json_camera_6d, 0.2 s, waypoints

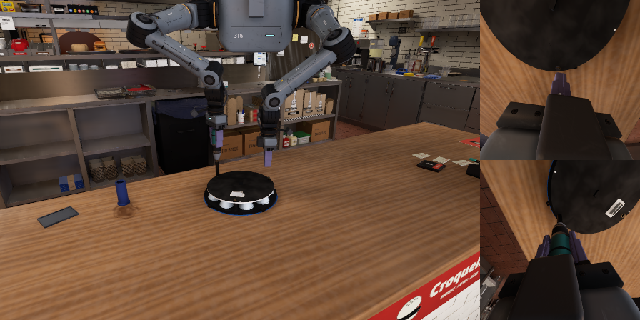R -98 -72 1201, -1 92 38, 53 33 -78, 36. L 115 14 1202, 0 92 39, -10 -38 92, 0. Base. Camera 597, 0 -92 -38
{"right": {"position": [-0.098, -0.072, 1.201], "rotation": [0.850, -0.195, 0.490, 0.527, 0.328, -0.784], "gripper": 0.036}, "left": {"position": [0.115, 0.014, 1.202], "rotation": [-0.995, 0.038, -0.095, -0.102, -0.383, 0.918], "gripper": 0.000}, "base": [0.000, 0.000, 0.000]}

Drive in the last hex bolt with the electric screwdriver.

{"right": {"position": [-0.097, -0.071, 1.202], "rotation": [0.850, -0.200, 0.488, 0.527, 0.327, -0.784], "gripper": 0.001}, "left": {"position": [0.115, 0.014, 1.202], "rotation": [-0.995, 0.038, -0.094, -0.102, -0.383, 0.918], "gripper": 0.000}, "base": [0.000, 0.000, 0.000]}
